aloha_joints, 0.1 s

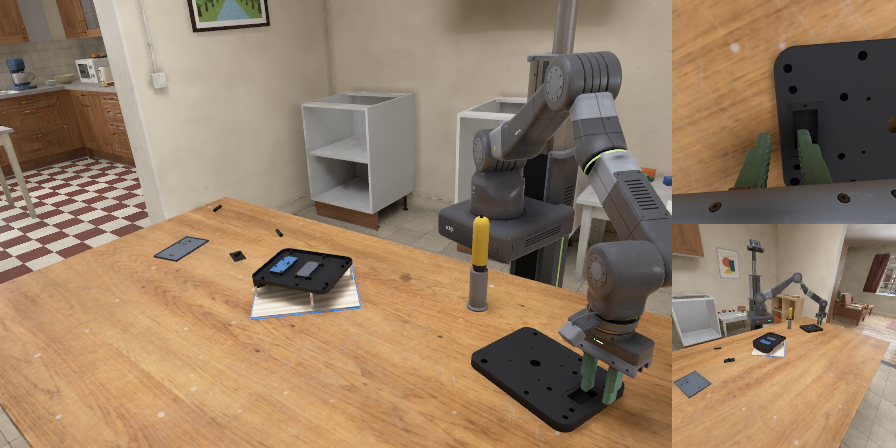R joints -60 66 53 0 61 61, 442 545 48, 0 0 -100, -2 -100 0, 26. Torso joints 449. Base. Camera 1079 844 630, -46 -79 -40, -85 53 -8
[-1.055, 1.147, 0.933, -0.003, 1.062, 1.070, 0.23, 0.449, 0.000, 0.000, 0.000]

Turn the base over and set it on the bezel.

[-1.053, 1.174, 0.937, -0.003, 1.033, 1.077, 0.23, 0.449, 0.000, 0.000, 0.000]
